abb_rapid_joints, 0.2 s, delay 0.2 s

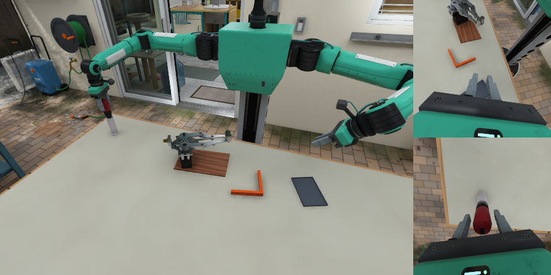R joints 85 96 -91 89 -88 84 68, 414 -708 944, 0 2 -100, 97 26 0, 56. L joints 72 75 -72 106 -53 84 -81, 472 327 1017, -23 -63 -74, -94 35 0, 21. Torso joints 634. Base. Camera 1177 195 1510, -73 -31 -61, -37 93 -3
T_ROB_R: MoveAbsJ [84.7,95.9,-91.2,89.3,-88.1,83.6,68.4], vmax, fine, tool0;
T_ROB_R: g_MoveTo 55.6;
T_ROB_L: MoveAbsJ [72.0,74.7,-72.0,106.4,-52.9,84.5,-81.0], vmax, fine, tool0;
T_ROB_L: g_MoveTo 21.0;
Set_torso [633.8];
Set_base [0.0,0.0,0.0];

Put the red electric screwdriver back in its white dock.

T_ROB_R: MoveAbsJ [87.0,96.1,-84.9,89.4,-88.4,92.2,68.5], vmax, fine, tool0;
